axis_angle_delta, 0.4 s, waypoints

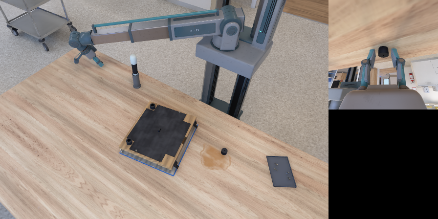R 450 -654 25, -40 15 -90, -34 -94 0, 42. Base. Camera 1215 450 1032, -52 -40 -76, -59 80 -2

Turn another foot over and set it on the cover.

position: 0.0 0.0 -0.5; gripper: 4.2
base: 0.0 0.0 0.0
